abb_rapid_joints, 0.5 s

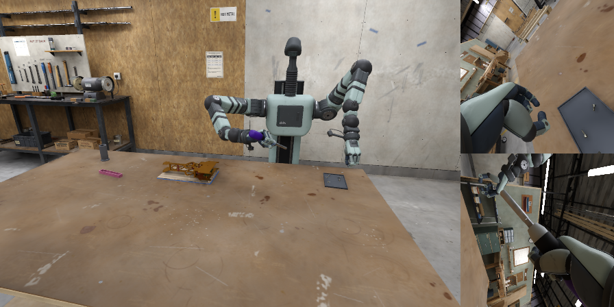R joints 110 47 42 95 -41 -8 -110, 616 -106 203, 74 51 -44, -4 69 73, 0, tips 30 55 86, 16 30 59, 5 30 59, -8 26 56. L joints 150 21 10 121 19 8 -11, 511 235 97, 1 0 -100, -100 -3 -1, 5, tips 15 -26 91, 15 -52 92, 5 -37 62, -9 -34 56. Torso joints 599. Base. Camera 1588 -126 526, -93 -14 -34, -15 99 0
T_ROB_R: MoveAbsJ [110.4,47.2,42.1,95.4,-40.5,-8.1,-110.5], vmax, fine, tool0;
T_ROB_R: g_MoveTo 0.0;
T_ROB_R: Set_thumb [29.7,54.7,85.8];
T_ROB_R: Set_index [16.4,29.8,59.3];
T_ROB_R: Set_middle [4.6,29.7,59.0];
T_ROB_R: Set_ring [-7.6,26.3,55.8];
T_ROB_L: MoveAbsJ [150.2,20.6,10.5,120.7,18.8,8.2,-11.0], vmax, fine, tool0;
T_ROB_L: g_MoveTo 5.4;
T_ROB_L: Set_thumb [14.8,-26.5,90.6];
T_ROB_L: Set_index [15.0,-52.4,91.8];
T_ROB_L: Set_middle [5.0,-36.6,62.3];
T_ROB_L: Set_ring [-8.5,-33.6,55.5];
Set_torso [598.5];
Set_base [0.0,0.0,0.0];

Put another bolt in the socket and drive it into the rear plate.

T_ROB_R: MoveAbsJ [110.7,47.3,41.9,95.8,-40.2,-8.0,-110.5], vmax, fine, tool0;
T_ROB_R: Set_thumb [28.1,60.7,81.7];
T_ROB_R: Set_index [18.5,37.8,46.4];
T_ROB_R: Set_middle [5.5,35.8,44.1];
T_ROB_R: Set_ring [-7.7,34.3,38.8];
T_ROB_L: MoveAbsJ [150.3,22.3,9.5,120.3,16.0,6.6,-17.1], vmax, fine, tool0;
T_ROB_L: g_MoveTo 5.6;
T_ROB_L: Set_thumb [15.0,-26.5,90.4];
T_ROB_L: Set_index [15.3,-52.8,92.0];
T_ROB_L: Set_middle [5.0,-36.6,62.4];
T_ROB_L: Set_ring [-8.5,-33.6,55.6];
